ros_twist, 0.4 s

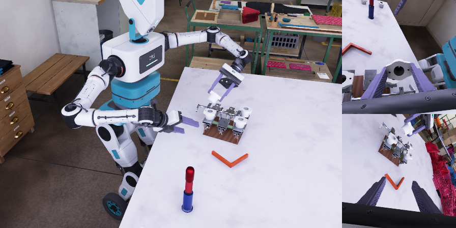R 500 -218 235, 34 77 -55, 75 13 65, 74. L 471 121 230, -26 -70 -66, -90 -7 44, 63. Base. Camera 1007 -1217 1041, -43 72 -55, 85 53 2

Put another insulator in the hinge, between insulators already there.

right_twist: {linear: {x: 0.034, y: -0.219, z: -0.086}, angular: {x: -0.71, y: 0.19, z: -0.20}}
right_gripper: {position: 0.074}
left_twist: {linear: {x: -0.035, y: 0.124, z: -0.057}, angular: {x: 0.94, y: -0.43, z: -0.16}}
left_gripper: {position: 0.053}
cmd_vel: {linear: {x: 0.000, y: 0.000}, angular: {z: 0.000}}
